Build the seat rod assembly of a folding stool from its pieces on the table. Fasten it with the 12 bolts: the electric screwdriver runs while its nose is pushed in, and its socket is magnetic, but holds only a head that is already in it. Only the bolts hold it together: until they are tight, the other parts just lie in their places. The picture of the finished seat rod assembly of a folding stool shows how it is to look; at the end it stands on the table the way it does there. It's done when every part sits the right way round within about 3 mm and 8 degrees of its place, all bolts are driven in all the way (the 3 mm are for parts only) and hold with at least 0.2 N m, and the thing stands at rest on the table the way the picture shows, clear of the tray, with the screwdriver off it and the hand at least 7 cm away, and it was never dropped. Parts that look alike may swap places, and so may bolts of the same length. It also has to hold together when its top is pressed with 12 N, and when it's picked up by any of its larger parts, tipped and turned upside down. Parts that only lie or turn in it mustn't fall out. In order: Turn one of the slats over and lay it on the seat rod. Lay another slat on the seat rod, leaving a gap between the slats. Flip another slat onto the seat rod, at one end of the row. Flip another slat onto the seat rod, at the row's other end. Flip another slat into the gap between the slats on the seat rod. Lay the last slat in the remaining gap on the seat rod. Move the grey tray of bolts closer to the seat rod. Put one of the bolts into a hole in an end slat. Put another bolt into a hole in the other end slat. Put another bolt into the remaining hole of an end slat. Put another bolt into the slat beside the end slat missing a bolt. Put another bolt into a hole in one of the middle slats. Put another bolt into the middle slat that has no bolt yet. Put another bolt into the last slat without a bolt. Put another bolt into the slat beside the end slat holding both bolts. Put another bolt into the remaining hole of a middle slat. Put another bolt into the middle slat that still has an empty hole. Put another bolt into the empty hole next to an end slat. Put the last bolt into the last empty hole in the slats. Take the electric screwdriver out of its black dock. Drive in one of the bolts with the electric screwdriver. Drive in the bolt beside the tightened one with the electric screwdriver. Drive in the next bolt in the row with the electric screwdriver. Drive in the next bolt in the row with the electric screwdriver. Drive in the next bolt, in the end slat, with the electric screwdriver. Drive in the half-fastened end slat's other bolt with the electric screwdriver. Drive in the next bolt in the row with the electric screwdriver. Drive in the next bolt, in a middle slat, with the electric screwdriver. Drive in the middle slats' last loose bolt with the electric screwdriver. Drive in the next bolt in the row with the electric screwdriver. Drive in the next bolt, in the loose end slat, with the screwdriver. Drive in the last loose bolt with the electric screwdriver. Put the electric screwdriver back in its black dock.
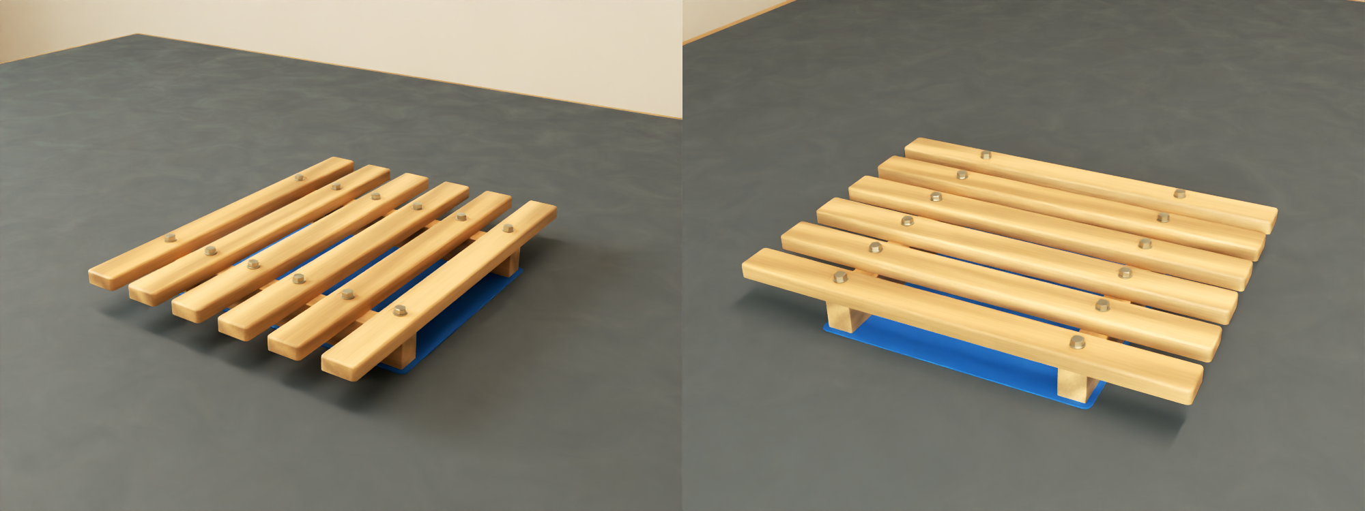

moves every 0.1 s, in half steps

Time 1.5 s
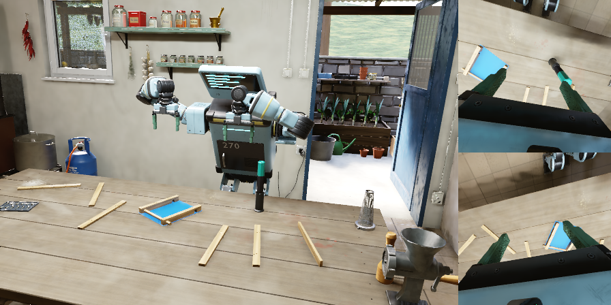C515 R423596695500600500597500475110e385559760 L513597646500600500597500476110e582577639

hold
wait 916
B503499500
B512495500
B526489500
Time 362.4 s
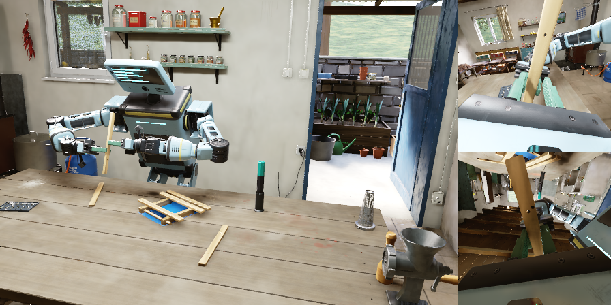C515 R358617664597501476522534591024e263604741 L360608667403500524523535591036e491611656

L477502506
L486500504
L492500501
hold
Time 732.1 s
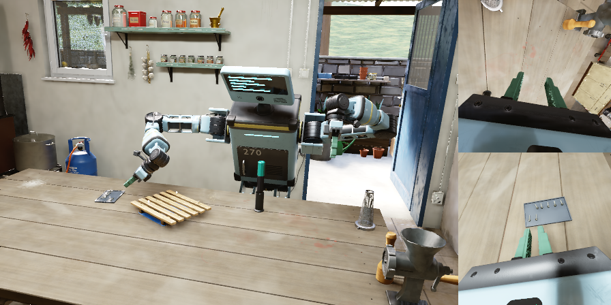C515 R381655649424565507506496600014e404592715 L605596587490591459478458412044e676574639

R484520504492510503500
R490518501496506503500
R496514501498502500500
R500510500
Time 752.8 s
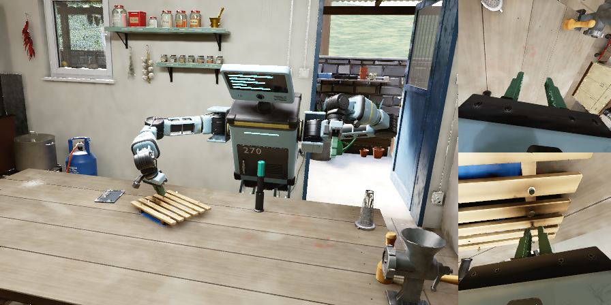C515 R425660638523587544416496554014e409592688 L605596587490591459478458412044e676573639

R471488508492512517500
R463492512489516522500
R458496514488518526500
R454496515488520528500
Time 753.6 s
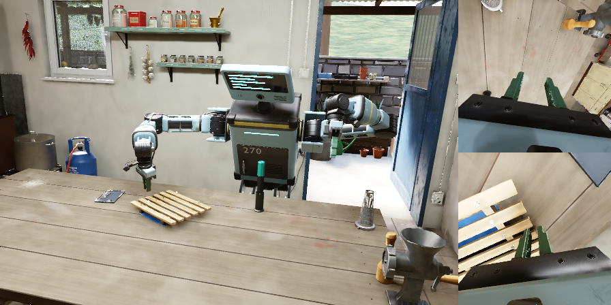C515 R407658644497597524439479576014e405590706 L605596587490591459478458412044e676573639

R454502515488520528500
R454504515488520528500
R452504517488520528500
R452502519486520528500
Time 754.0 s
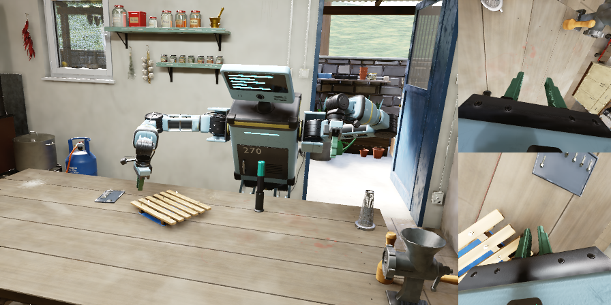C515 R396658648479596516457476587014e404591714 L605596587490591459478458412044e676573639

R452500519486520528500
R452498517488520528500
R452498517488520528500
R452500517486520528500
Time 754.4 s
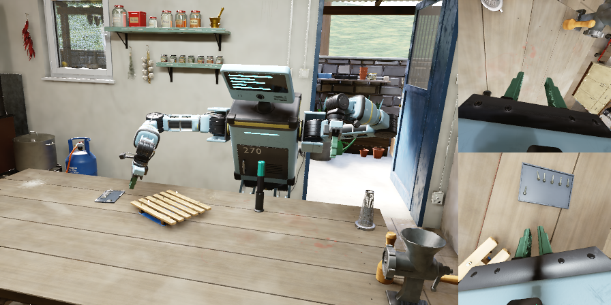C515 R386658652461591511476478595014e404592721 L605596587490591459478458412044e676573639

R454502519486518528500
R455504521488520528500
R454504519488520528500
R454506519488520528500
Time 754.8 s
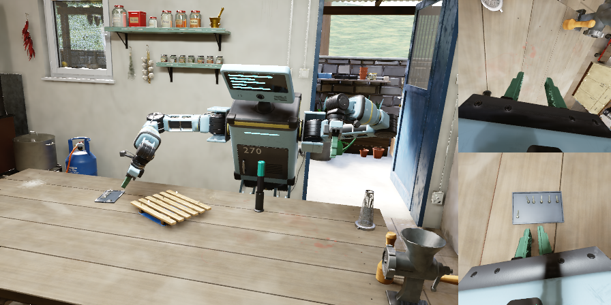C515 R375659656444582510495485599014e405593725 L605596587490591459478458412044e676573639

R454508519486520528500
R458510518488518528500
R462510516490516526500
R468512513491514520500
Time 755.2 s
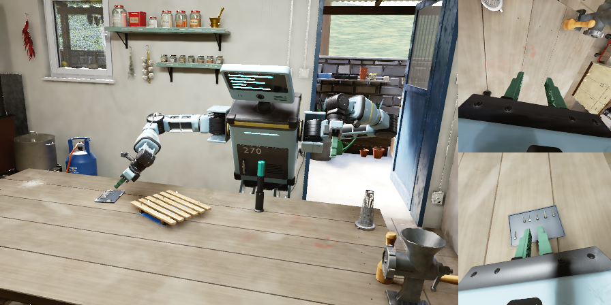C515 R366661660429569512512495599014e405594725 L605596587490591459478458412044e676573639

R475516510492510515500
R482518505496506511500
R490516503499504504500
R496512503498502502500
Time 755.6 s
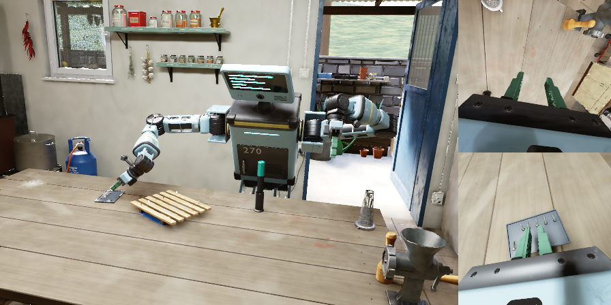C515 R362664661424564514518500598014e404595723 L605596587490591459478458412044e676573639

R500510500e499494492
R500506500
hold
hold
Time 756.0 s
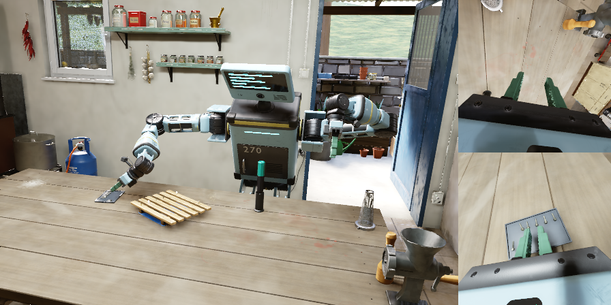C515 R361666661424564513518500598014e404595722 L605596587490591459478458412044e677572639

hold
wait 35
R498502500
R494504503
R488508504
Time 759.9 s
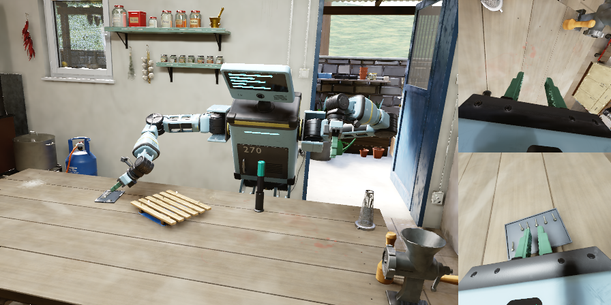C515 R361666662424564513518500598014e404595722 L605596587490591459478458412044e677572639

R479514505
R475520506
R475520508500498500500
R477516506
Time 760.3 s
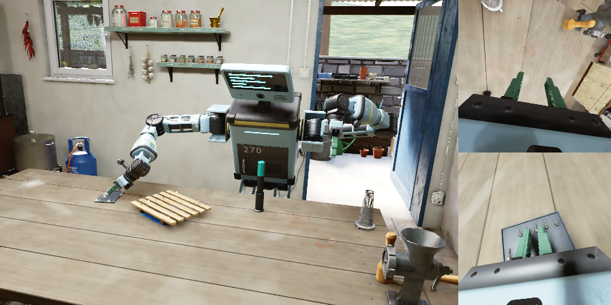C515 R356670663424564513517500599014e404595722 L605596587490591459478458412044e677572639

R484514504
R492512503
R496508501
R498506500
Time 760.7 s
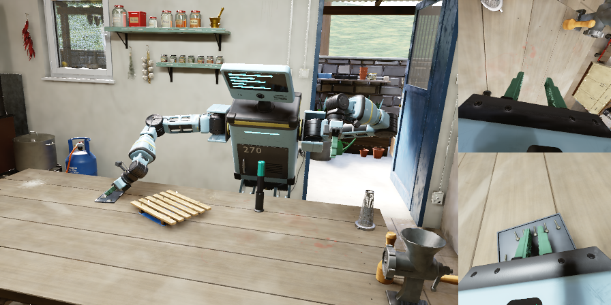C515 R353673664424564513517500599014e404596721 L605596587490591459478458412044e677572639

hold
R500502500500500500486
hold
hold
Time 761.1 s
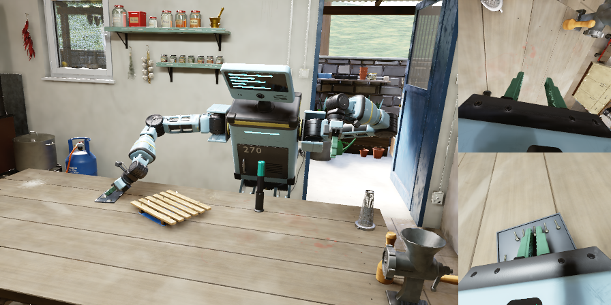C515 R353673664424563513517500599008e404596721 L605596587490591459478458412044e677572639

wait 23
R500500500
R500496500
R500490500
R502484500
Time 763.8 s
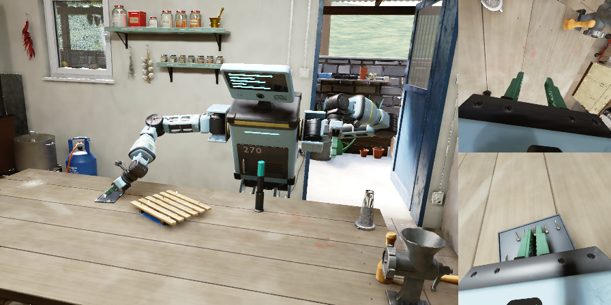C515 R353671664424564513517500599008e404596721 L605596587490591459478458412044e677572639

R502478500
R504472499501498496500
R510470497503498491500
R519470495502496490500
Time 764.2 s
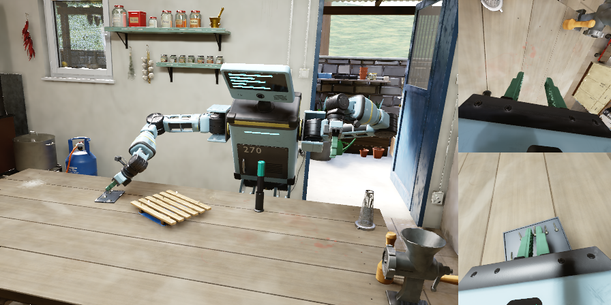C515 R355665663427567513516498599008e405594724 L605596587490591459478458412044e677572639

R529474492502494486500
R543480490505490477500
R551486488506488471500
R556488486505488469500
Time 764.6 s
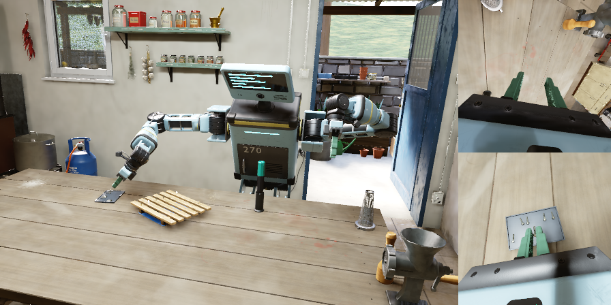C515 R365661661439579509507493600008e405593728 L605596587490591459478458412044e677572639

R560490483505488469500
R562490483507488469500
R562490485507488467500
R562492485505488467500
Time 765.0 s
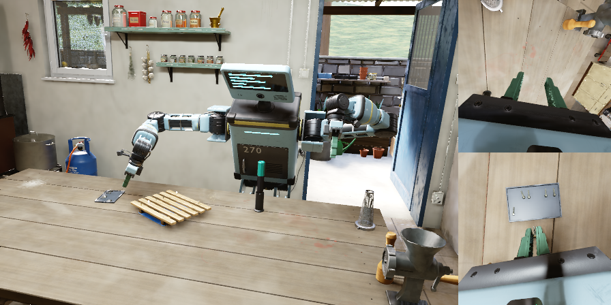C515 R379659657459591509495488599008e405592728 L605596587490591459478458412044e677572639

R563492487505488467500
R562494485505486467500
R560496485507486467500
R562496485507488467500
